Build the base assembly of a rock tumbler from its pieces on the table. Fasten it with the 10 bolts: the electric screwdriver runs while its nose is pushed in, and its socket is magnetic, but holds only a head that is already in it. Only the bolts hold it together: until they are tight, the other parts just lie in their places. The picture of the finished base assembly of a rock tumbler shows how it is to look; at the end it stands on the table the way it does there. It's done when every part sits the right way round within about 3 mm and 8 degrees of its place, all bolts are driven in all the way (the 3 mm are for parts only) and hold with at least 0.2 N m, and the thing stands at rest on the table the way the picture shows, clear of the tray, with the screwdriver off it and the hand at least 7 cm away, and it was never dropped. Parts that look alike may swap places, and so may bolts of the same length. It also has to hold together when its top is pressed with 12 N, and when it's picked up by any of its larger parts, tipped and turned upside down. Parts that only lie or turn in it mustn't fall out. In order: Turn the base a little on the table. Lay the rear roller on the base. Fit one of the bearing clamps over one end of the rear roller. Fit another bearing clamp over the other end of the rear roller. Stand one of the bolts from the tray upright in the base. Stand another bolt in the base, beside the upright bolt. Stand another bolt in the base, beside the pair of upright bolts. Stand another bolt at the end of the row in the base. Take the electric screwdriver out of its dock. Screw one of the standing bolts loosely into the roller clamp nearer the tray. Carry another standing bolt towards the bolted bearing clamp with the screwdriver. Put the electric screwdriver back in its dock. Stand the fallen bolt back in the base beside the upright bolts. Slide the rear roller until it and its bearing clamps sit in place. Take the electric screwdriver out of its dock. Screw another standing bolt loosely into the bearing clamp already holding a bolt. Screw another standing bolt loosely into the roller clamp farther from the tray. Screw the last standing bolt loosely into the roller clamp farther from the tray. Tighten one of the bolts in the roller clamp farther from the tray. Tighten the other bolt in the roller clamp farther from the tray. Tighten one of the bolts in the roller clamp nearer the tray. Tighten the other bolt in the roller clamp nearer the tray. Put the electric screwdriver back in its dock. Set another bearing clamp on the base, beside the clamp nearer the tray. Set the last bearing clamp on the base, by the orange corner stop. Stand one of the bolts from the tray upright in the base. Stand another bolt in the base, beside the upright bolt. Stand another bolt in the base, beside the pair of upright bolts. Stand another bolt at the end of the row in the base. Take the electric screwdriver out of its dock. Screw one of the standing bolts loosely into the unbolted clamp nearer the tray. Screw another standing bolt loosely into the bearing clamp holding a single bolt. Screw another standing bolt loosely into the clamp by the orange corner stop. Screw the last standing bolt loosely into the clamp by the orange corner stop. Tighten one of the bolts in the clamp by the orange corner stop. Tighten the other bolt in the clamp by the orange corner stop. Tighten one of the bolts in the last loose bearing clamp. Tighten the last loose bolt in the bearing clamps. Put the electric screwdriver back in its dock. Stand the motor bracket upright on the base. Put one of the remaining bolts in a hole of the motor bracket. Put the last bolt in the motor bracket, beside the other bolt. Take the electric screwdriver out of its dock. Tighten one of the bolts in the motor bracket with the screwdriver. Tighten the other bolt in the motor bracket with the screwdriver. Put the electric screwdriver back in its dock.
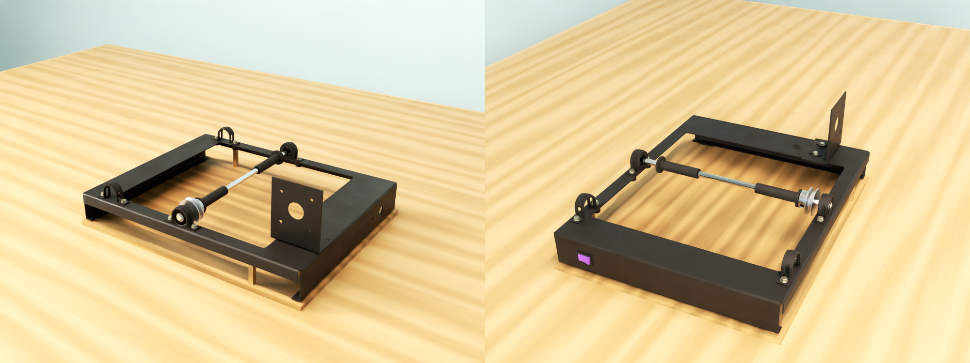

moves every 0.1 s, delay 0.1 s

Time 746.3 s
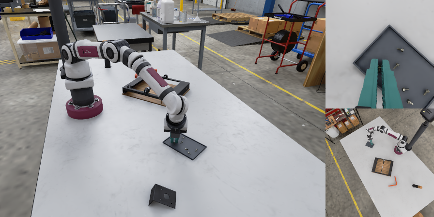C532 R512642418502591542600500494006

hold
hold
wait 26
R501496500499499499500
R501492500499497499500
R501491499498493498500
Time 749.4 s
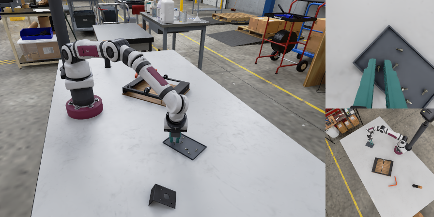C532 R512641418503591541600499495013

R502493497497490496505
R503496497496487495500
R503498497495485495500
R504499496495484495497
R504500496495483495500
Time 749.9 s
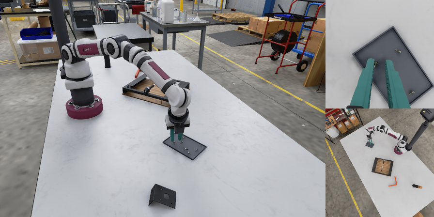C532 R513638416501593536598492517018

R504500496495483495500
R503500496495483495500
R504499496495484496500
R504499496495484496500
R503499496495483496500
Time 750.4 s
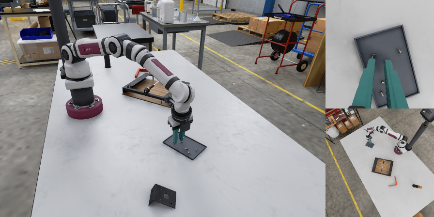C532 R515638414500596527587487547015

R503499496495483496500
R503499495495483496500
R503499496495483497500
R504499496495483497500
R504499496495483497500
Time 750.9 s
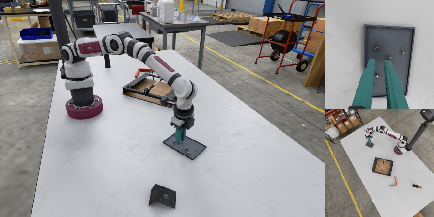C532 R517638412499598519567487573015

R504499495495482497500
R504499494496482498500
R504499495496483498500
R503499496495483498500
R504499496495483498500
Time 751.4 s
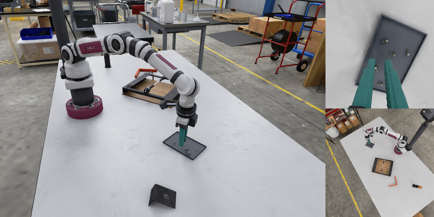C532 R519637409499599511539491592015

R504499496496483499500
R504499496496483499500
R504499496496484499500
R503499497496485499500
R502499498496486499500
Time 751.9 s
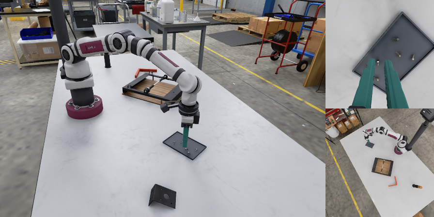C532 R521637407499600503509497600015

R502499498497490499500
R501499499499496500500
hold
hold
hold
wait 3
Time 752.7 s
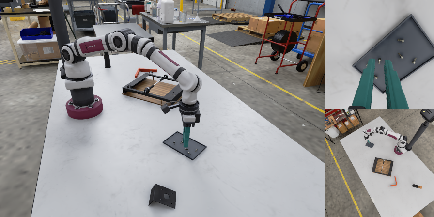C532 R521637406500600500498500600015

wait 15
R500502500500500500497
R500507500
R499511500500501500507
R499511500
R499509500
R500507500
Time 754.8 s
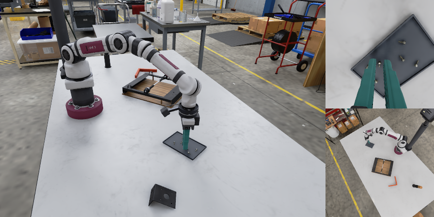C532 R521640406500600500498500600012

R500506500
R500504500
R500503500
hold
hold
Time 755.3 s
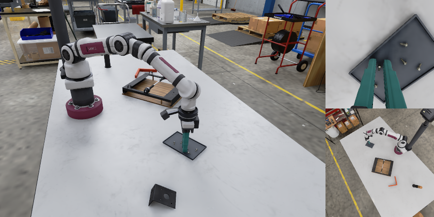C532 R521643406500600500499500600012

hold
hold
hold
hold
R499500500
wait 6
R500500500500501500497
hold
hold
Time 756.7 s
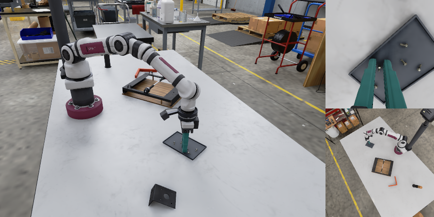C532 R521643406500600500499500600012

R500500500500500500497
hold
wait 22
R500499501
R499494505501501501500
R498488511503503501500
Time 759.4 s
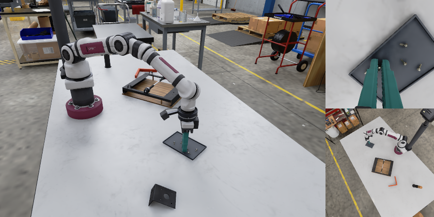C532 R521643406500600500499500600006

R497486520506506502500
R496487528508509504500
R494487535509511506500
R493488540511512507500
R494490543512512508500
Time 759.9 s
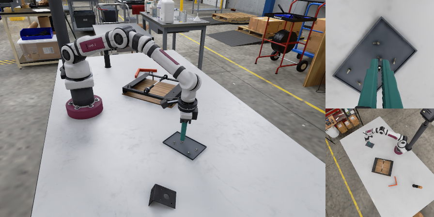C532 R519636418495599510512491599006

R495491543512512509500
R496490543512512510500
R495490542512512510500
R494492541511512511500
R493494541511511512500
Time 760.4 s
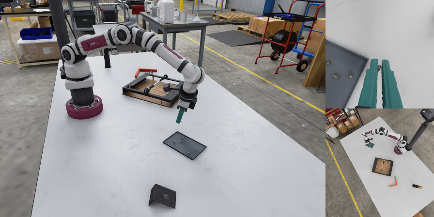C532 R516631440484594532536476590006

R492494541511511512500
R493495541511510512500
R495495540511510513500
R496495539511509514500
R496495537510509515500
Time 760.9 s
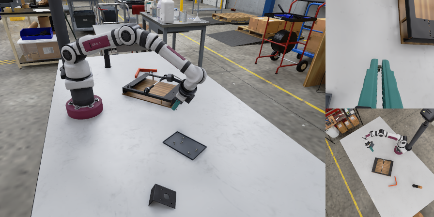C532 R513628462473582551558471576006

R495496536509508515500
R495497537509507515500
R495497539509507515500
R495498539508506516500
R495498538508506516500
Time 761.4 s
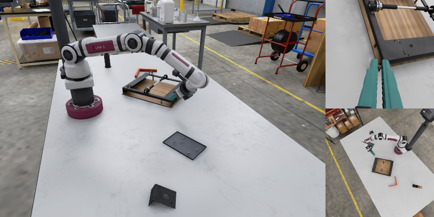C532 R510626481462563567575479563006

R496499536508505516500
R497499534507504516500
R497501529506504514500
R496502523505503512500
R497504516503502508500
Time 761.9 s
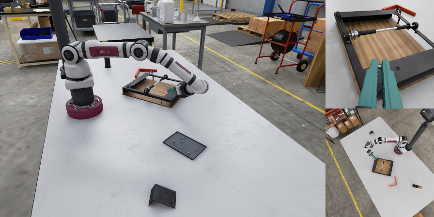C532 R508625498453544576583493555006

R498506510502501505500
R499507506
R499507503
R500504501
hold
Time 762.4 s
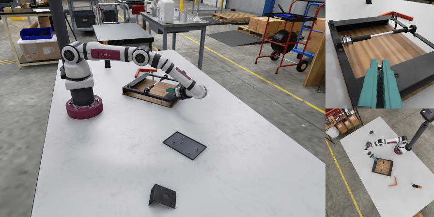C532 R507628505450536579585500553006

hold
R500500500
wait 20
R500501500
R499501500
R498501501
R498501501
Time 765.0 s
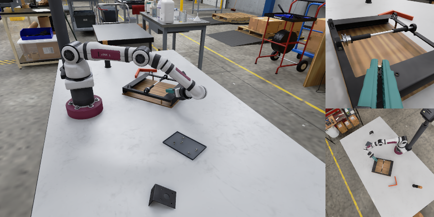C532 R507629505450536579585500553006

R499502500
R500502500
R500503500
R499503500
R499503500
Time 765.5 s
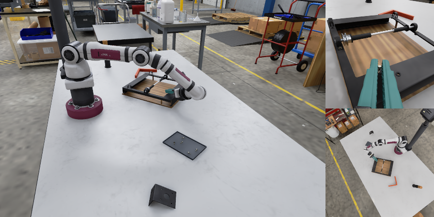C532 R506630505450536579585500553006

R500503500
hold
hold
hold
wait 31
R500500501500500501507
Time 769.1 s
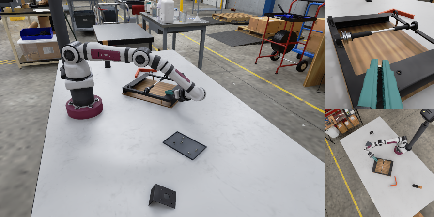C532 R506631505450536579585500553006

hold
R500500500500500500500
R500500500
hold
R500498500
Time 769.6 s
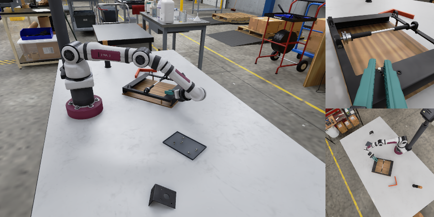C532 R506631505450536579585501553013

R499496500
R499493500
R500491499
R502490492498500497500
R503491483495500494505
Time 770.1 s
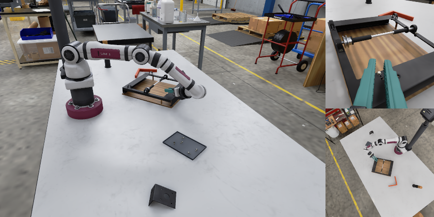C532 R506628505451536579585500553013

R505490474492500491500
R507490467490500489500
R508493462488499487497
R507496459487499487500
R507499458487499487500
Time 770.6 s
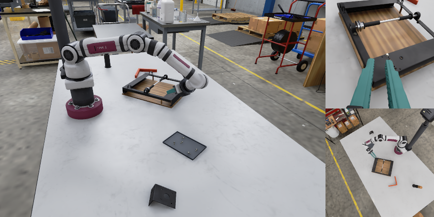C532 R509623491459555573584493553018

R507500459486498487500
R507501459485498487500
R508502458485498488500
R509504456485498488500
R509505454485498488500
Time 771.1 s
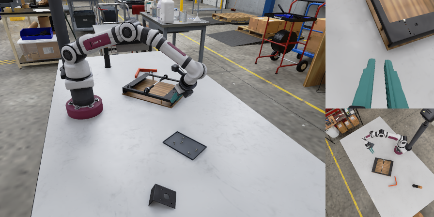C532 R514624467474581553580487558015

R509504453484498488500
R510503453484497489500
R510504453484497489500
R510508452483497489500
R510510450483497490500
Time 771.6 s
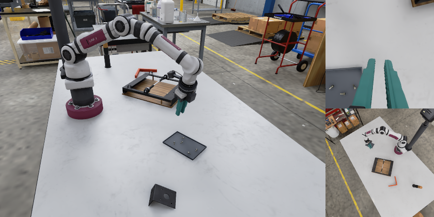C532 R518626442491596528575487565015

R509510448483497490500
R509510448484497490500
R509510448484497491500
R509511452485497492500
R508511457487497493500
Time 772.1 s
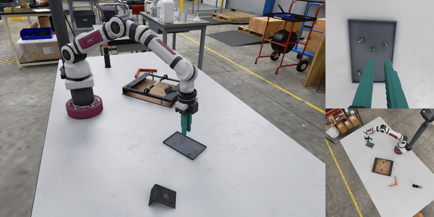C532 R523631415507600501569494572015

R506510464489497494500
R505509470491498495500
R503506482494499497500
R501503493
hold
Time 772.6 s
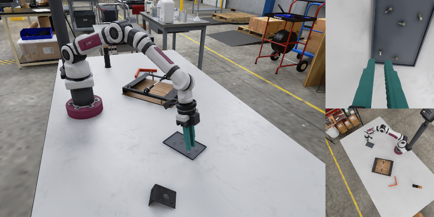C532 R526636400515598487566500575015

hold
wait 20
R500500500500500500497
R500503500
R500507500
R500510501
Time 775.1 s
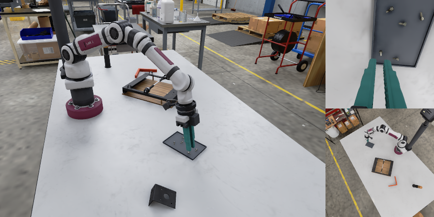C532 R526636400515598486566500575012

R500510501
R500509501
R500507500
R500506500
R500504500
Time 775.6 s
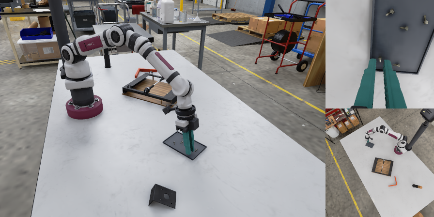C532 R526641400515598487566500575012

R500503501
R501501502
R502500503
R503500503
R503500503
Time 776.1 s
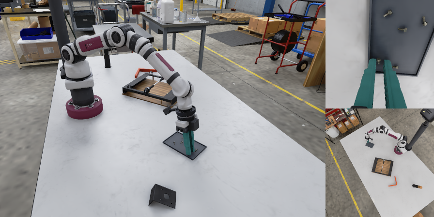C532 R526642401515598486566500575012

R502500503
R501499501
R500498500500500500503
R500496499
R499493499
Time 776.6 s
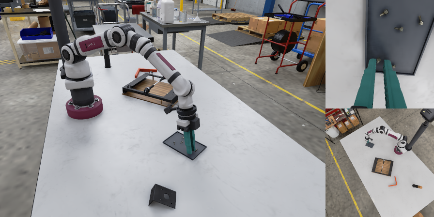C532 R527642402515598486566500575013

R499489499
R500486500
R500489500
hold
R500499500
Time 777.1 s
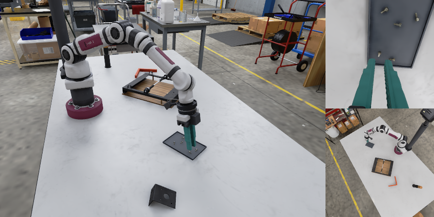C532 R527636402516598486566500575015

hold
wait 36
R499500501501503500500
R498500504503510500500
R498500506504515499500
R498500506504517499500
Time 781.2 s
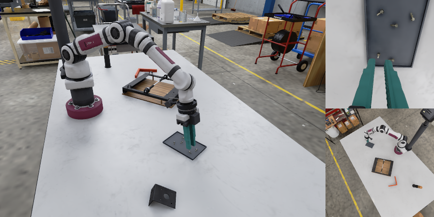C532 R526636403514598488573498568015

R497501507504518500500
R497501507504518500500
R497500507504518500500
R497500506504518500500
R497500506504518500500
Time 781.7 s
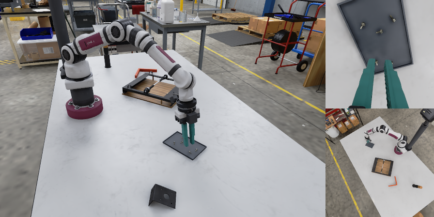C532 R525636406511599490591494540015

R498500507504518500500
R498500507503518500500
R498500506503518500500
R498501506504518501500
R498501507504517501500
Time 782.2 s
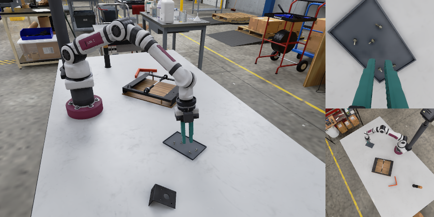C532 R524636410509599492599492511015

R498501507503517501500
R498499507502518501500
R497499506503518501500
R496500506503518501500
R497500505502518501500
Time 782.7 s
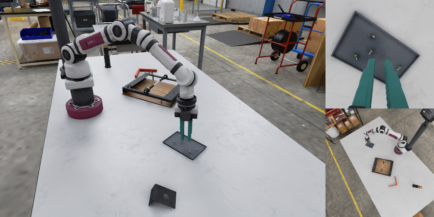C532 R522636413505600496597495474015

R498500506502518501500
R498501507503518501500
R498501507502518501500
R498500506502517501500
R497500506502515501500
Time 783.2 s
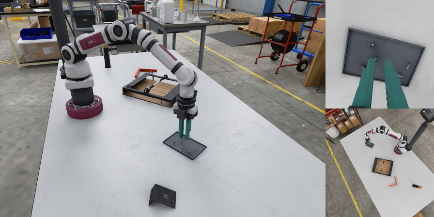C532 R521637417502600499583498444015

R498500504501511501500
R499500502
hold
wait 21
R500500500500500500497
R500504501
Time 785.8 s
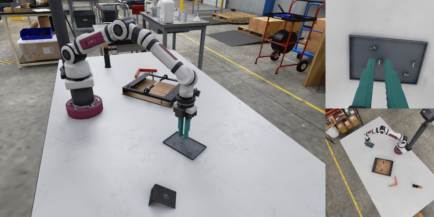C532 R520637418501600500575499434015

R501509501
R501511501
R500510500
R500508500
R500506500
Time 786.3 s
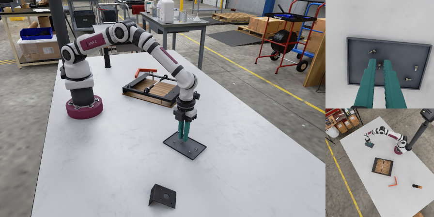C532 R520641418500600500575500434012

R500505500
R500504500
hold
hold
hold
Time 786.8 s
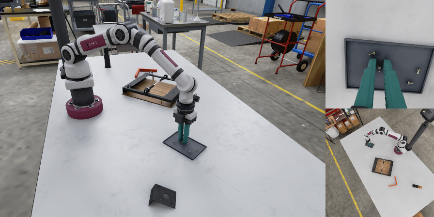C532 R520643418501600500575499434012

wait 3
R500500500500500500497
hold
hold
R500500500500500500497
hold
hold
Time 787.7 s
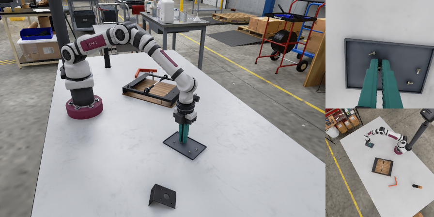C532 R520643418500600500575499434007

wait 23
R499495504502499501500
R498490510504497501500
R497487519506494501500
R497487527508491502500
R496488534511489502500
R496488538513488502500
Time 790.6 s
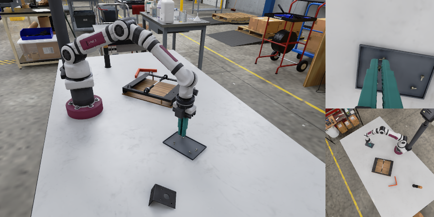C532 R519638426498600507580506440006

R496489539514487502500
R495491538515486501500
R496493538516487500500
R496494538516488500500
R494494537516488500500
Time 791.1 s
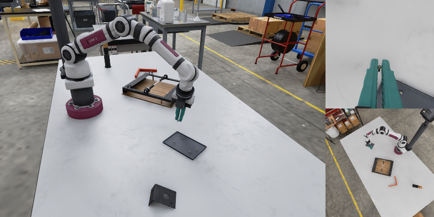C532 R517633445492595530591519464006

R493494536517488499500
R494494536517488498500
R495494537517489498500
R495494537517490498500
R496495537517490497500
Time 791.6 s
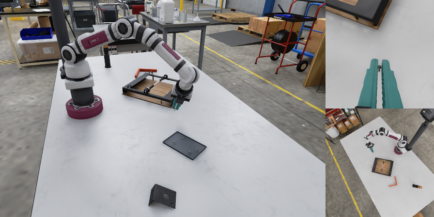C532 R514630463486585551596523488006

R496495537518490497500
R496496536518491497500
R496495534518492496500
R496495533518492496500
R496496533518493496500
